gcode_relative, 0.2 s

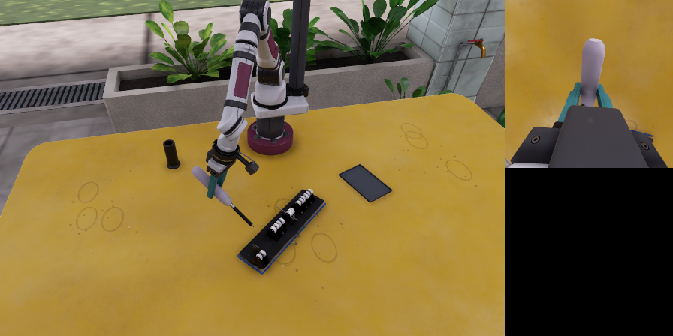R 333 -232 122, -11 -25 -96, -74 67 -8, 29. Camera 1053 -237 860, -73 11 -68, 18 98 -2

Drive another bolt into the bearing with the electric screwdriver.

G91 G1 X28.5 Y11.4 Z25.0 A-9.9 B5.4 C5.1 S0.0
